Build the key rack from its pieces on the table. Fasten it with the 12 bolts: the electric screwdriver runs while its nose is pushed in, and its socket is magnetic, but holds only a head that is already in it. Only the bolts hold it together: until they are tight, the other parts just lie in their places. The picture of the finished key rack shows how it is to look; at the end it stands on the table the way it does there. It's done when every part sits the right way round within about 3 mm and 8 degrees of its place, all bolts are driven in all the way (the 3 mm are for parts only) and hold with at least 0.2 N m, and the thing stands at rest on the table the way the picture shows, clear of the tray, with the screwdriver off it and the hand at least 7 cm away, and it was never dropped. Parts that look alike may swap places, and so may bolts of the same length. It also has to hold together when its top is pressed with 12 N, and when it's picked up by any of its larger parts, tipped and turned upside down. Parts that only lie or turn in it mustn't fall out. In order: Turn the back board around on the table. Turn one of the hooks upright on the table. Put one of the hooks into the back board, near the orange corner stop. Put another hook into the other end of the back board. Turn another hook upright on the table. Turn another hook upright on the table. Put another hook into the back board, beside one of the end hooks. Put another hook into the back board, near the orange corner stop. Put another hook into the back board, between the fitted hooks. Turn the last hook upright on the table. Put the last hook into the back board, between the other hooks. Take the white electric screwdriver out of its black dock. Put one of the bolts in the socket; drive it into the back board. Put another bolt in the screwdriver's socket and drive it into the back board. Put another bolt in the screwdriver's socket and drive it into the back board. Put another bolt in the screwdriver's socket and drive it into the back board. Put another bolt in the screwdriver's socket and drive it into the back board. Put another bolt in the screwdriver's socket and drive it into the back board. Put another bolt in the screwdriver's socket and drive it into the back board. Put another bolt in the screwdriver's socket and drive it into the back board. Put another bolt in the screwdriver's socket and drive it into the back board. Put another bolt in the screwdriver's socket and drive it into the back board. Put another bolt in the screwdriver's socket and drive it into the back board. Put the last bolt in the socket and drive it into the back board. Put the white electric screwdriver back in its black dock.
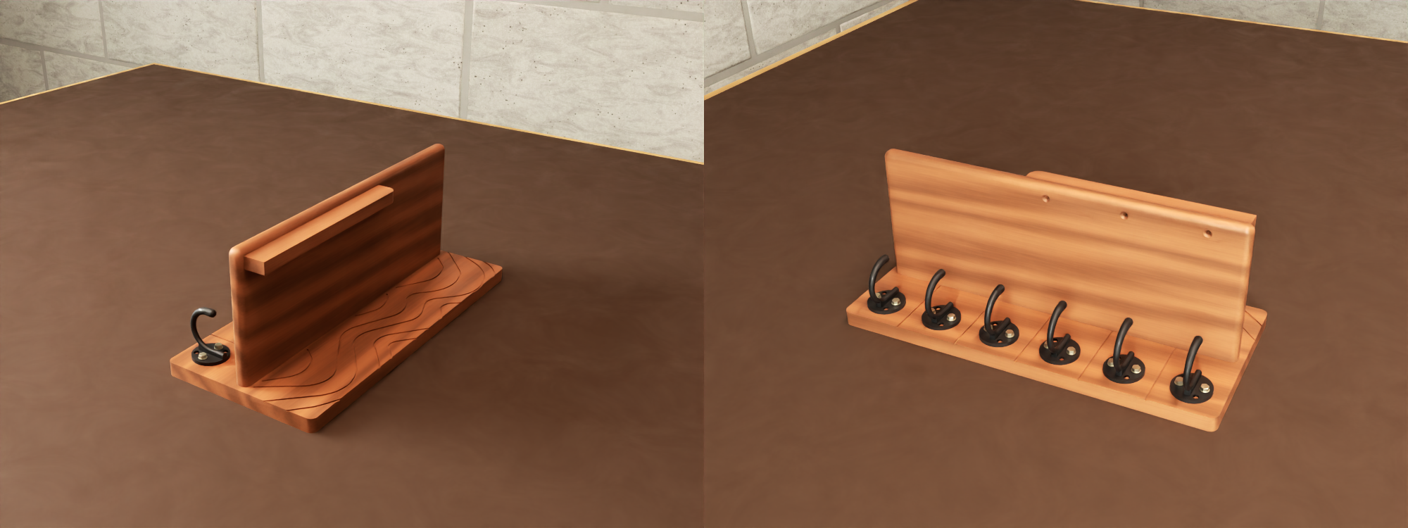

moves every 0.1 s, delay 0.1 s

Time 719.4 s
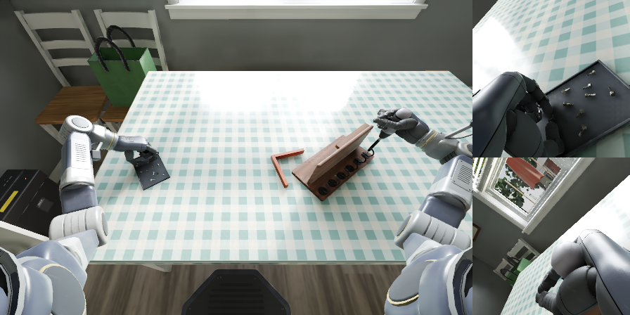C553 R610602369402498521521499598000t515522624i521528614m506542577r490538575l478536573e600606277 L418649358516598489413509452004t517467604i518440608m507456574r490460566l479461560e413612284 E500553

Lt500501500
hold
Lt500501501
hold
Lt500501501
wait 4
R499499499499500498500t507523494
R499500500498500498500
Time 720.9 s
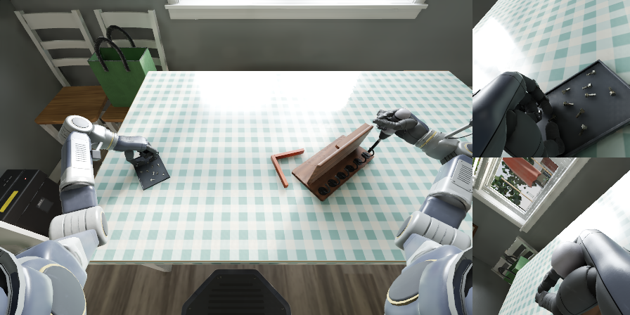C553 R609602369402500521521501598000t515522624i521528615m506542576r490538575l478536573e600606277 L418650358516598489413509452005t517467604i518440608m507456574r490460566l479461560e413612284 E500553

R497500501i504483484
R498500503
R499499502
R501499499i504482483 Lt500502501
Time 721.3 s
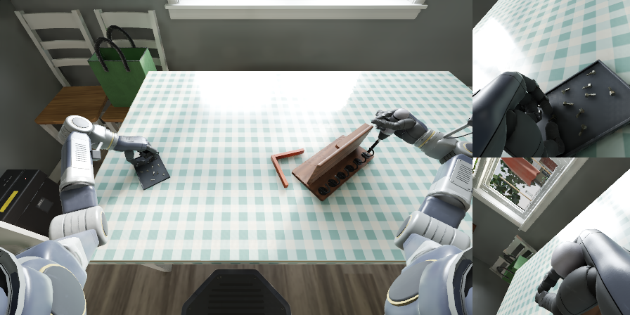C553 R609603369402501521521502598000t515522624i521528615m506542576r490538575l478536573e600607277 L418650358516598489413509452004t517467604i518440608m507456574r490460566l479461560e413612285 E500553

R502500495
R502500495
R502499498
R500497501
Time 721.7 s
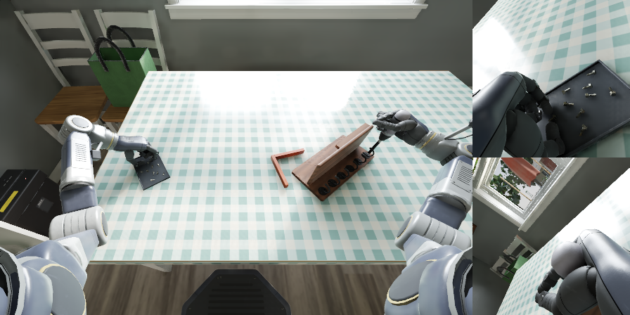C553 R610603368402500521521502598000t515522624i521528614m506542576r490538575l478536573e600607277 L418649358516598489413509452005t518468604i518440608m507456574r490460566l479461560e413612284 E500553

R496498503 Lt500502501
R496498502
R497498500
R498498497 Lt500502501
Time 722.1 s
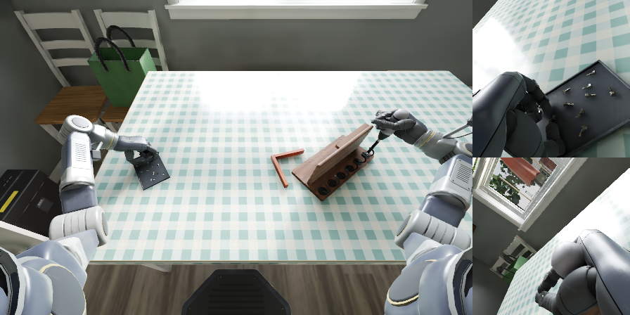C553 R609603369402500521521502598000t515522624i521528614m506542576r490538575l478536573e600606277 L418649358516598489413509452005t517468604i518440608m507456574r490460566l479461560e413612285 E500553

R500499494e503499496 Lt500502502
R500499496 Lt500503502
R499499500 Lt500502501
R499499501 Lt500503501
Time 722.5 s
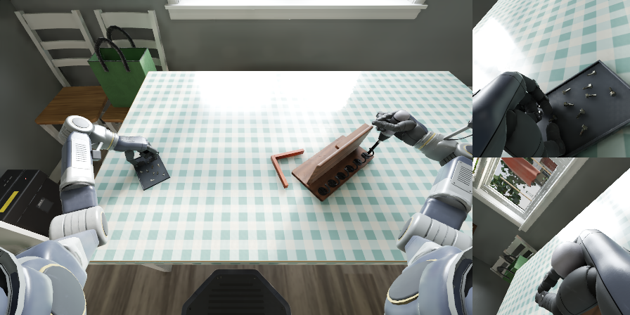C553 R609604368402500521521502598000t515522624i521528614m506542576r490538575l478536573e600607276 L418650358516598489413509452006t518469604i518440608m507456574r490460566l479461560e413612284 E500553

R499500500 Lt500502501
Lt500503502
Lt500502501
Lt500503502
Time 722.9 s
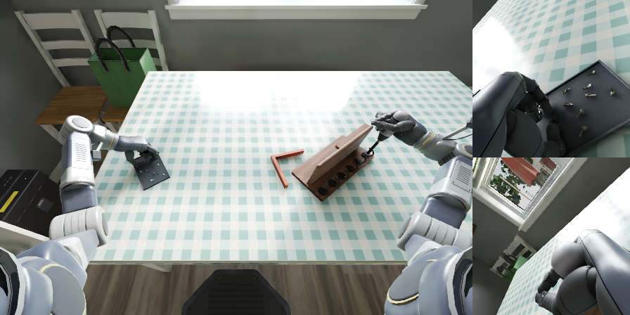C553 R609604369402500521521502598000t515522624i521528614m506542576r490538575l478536573e600606277 L418650358516598489413509452006t518469604i518440608m507456574r490460566l479461560e413612284 E500553

Lt500502501
Rt506524494 Lt500504502
Lt500503501
Lt500504502
Lt500503502
Lt500502501
R499500498 Lt500502501
R499501498
R499502499
R499503499i504483484 Lt500503501
R499505499
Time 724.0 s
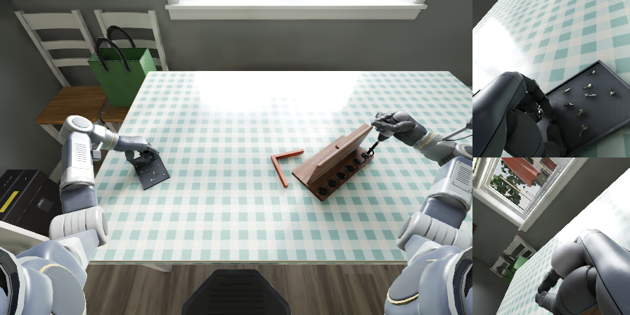C553 R609605369402500521521501598000t515522624i521528614m506542576r490538575l478536573e600606277 L418650358516598489413509452007t518470604i518440608m507456574r490460566l479461560e413612285 E500553

R499506499
R500505499
R500505499 Lt500504501
hold
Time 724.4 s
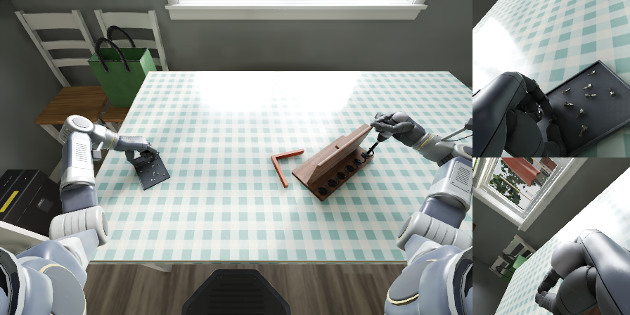C553 R610606369402501521521501598000t515522624i521528614m506542576r490538575l478536573e600606277 L419650358516598489412509452007t518470604i518440608m507456574r490460566l479461560e413612285 E500553

Lt500505502
hold
hold
R500504500
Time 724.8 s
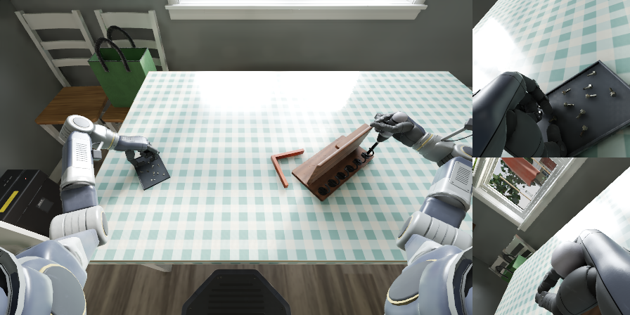C553 R610606369402501521521501598000t515522624i521528614m506542576r490538575l478536573e600606277 L419650358516598489412509452008t518471604i518440608m507456574r490460566l479461560e413612285 E500553

Rt507524494
hold
hold
R499504499
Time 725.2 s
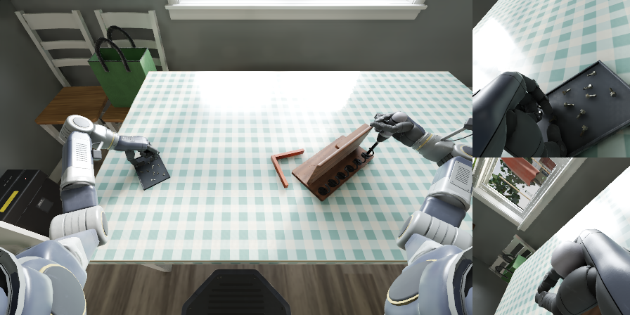C553 R610606369402501521521502598000t515522624i521528614m506542576r490538575l478536573e600606277 L419650358516598489412509452008t518471604i518440608m507456574r490460566l479461560e413612285 E500553

hold
hold
R500504499
hold
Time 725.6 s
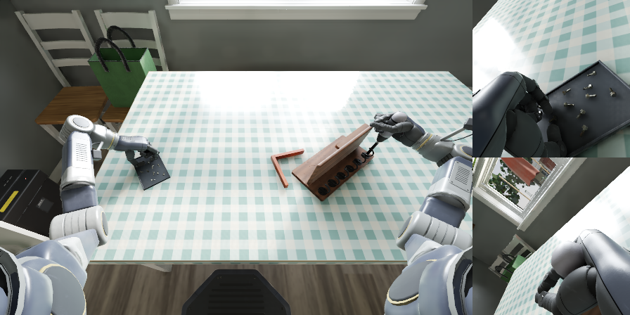C553 R609606369402501521521502598000t515522624i521528614m506542576r490538575l478536573e600606277 L419650358516598489412509452008t518471604i518440608m507456574r490460566l479461560e413612285 E500553

R500504498
hold
R500505499
hold
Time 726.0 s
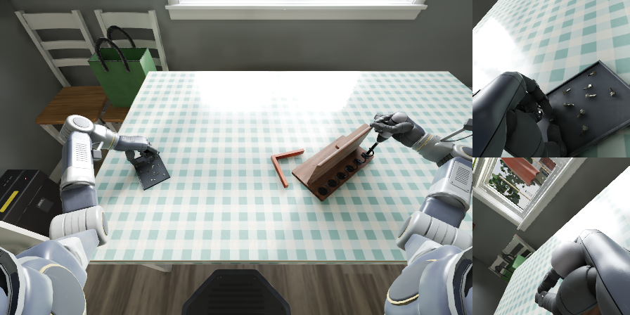C553 R610606369402501521521502598000t515522624i521528614m506542576r490538575l478536573e600606277 L419650358516598489412509452008t518471604i518440608m507456574r490460566l479461560e413612285 E500553

R499504499 Lt499505502i500504500
Lt499501502
Lt500500502i501505500
Lt500499502i501505500
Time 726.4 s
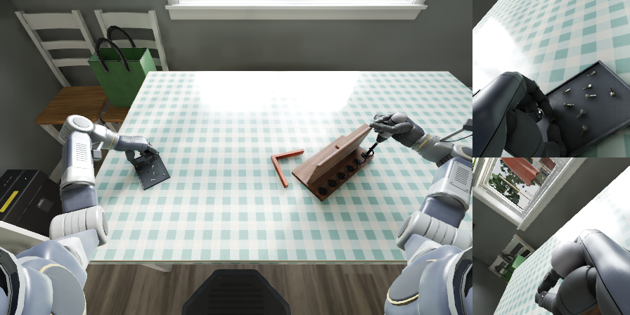C553 R609606369402501521521502598000t516522624i521528614m506542576r490538575l478536573e600606277 L419650358516598489412509452007t518471604i518442608m507456574r490460566l479461560e413612285 E500553

Lt500498502i501505500
Lt500497502i500504500
Lt500497501
Ri504483484 Lt500496501
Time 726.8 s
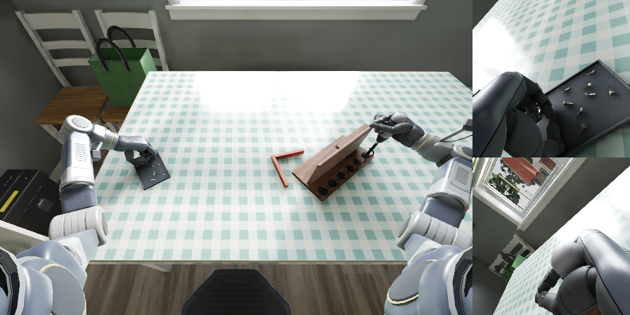C553 R610606369402501521521501598000t516522624i521528614m506542576r490538575l478536573e600606277 L418650358516598489413509452000t518467605i519448608m507456574r490460566l479461560e413612285 E500553

Lt499496501
Lt499496501
R500504500500500501500 Lt499497501
Lt500501500i500502499
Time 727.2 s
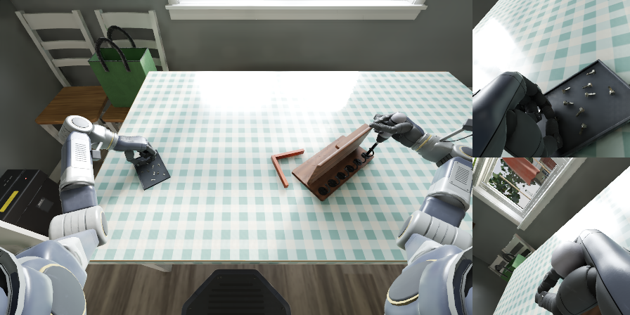C553 R609607369402501520520501598000t516522624i521528614m506542576r490538575l478536573e601606277 L418650358516598489413509452000t518462606i519449608m507456574r490460566l479461560e413612285 E500553

Lt500499499i501504497m500500498r500500498l501499498
Rm500500496 Lm500500497r500500497
R500503499 Li501504498m500500497l501500497
R501501498500499501500 Lm500500497r500500497l500500498
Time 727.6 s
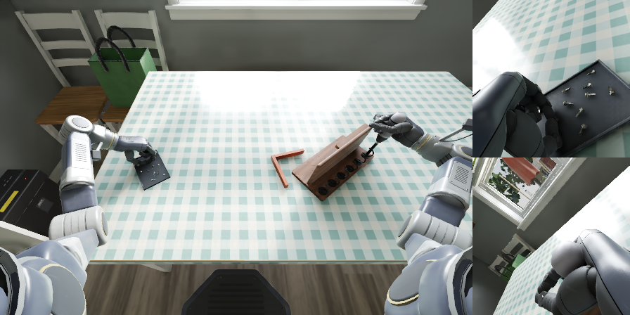C553 R609607369402501520520502598000t516522624i521528614m506542576r490538575l478536573e601606278 L418650358516598489413509452000t518462605i519449607m507456572r490460564l479461558e414612285 E500553

R501498498500498501500 Lm500500497r500500497l500500498
R500497498501497501500 L500498499m500500497l500500498
R500497497501496500500 L500495499m500500497r500499498l500499498
R499496497500497500500 L500492500
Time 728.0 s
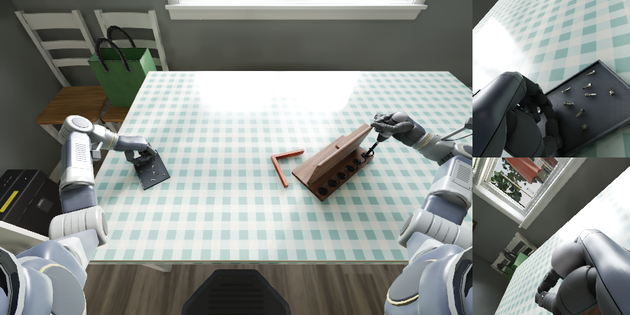C553 R609606369402501518518502598000t516522624i521528614m506542576r490538575l478536573e601605278 L418649358516598489413509452000t518462606i520450608m507456568r490460561l479461555e413612285 E500553

R499495498 L500490500t500497499l500499499e496498500
R499494499 L500488499r500499499
R499493499 L499489499t501497499
L499493500
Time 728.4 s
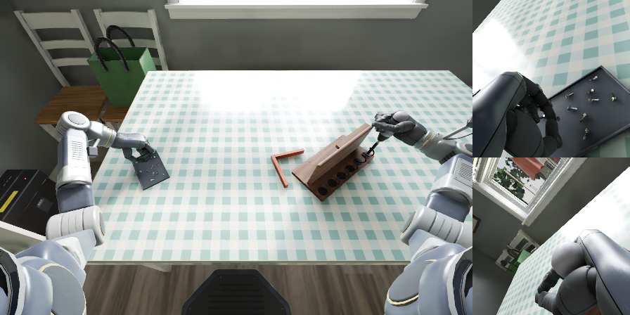C553 R609605368401500515515502599000t516522624i521528614m506542576r490538575l478536573e601603278 L418645358516598489413509452000t518462606i520450608m507456566r490459559l478459554e412611284 E500553

hold
hold
L500499499
hold
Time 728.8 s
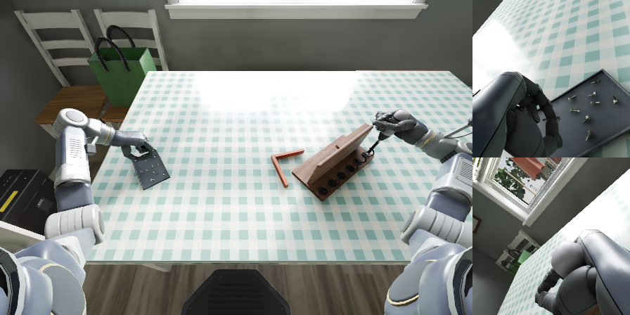C553 R609604368401500515515502599000t516522624i521528614m506542576r490538575l478536573e602603279 L418644358516598489413509452000t518462606i520450608m507456566r490458559l478459554e412611285 E500553

hold
hold
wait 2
Li500502499
hold
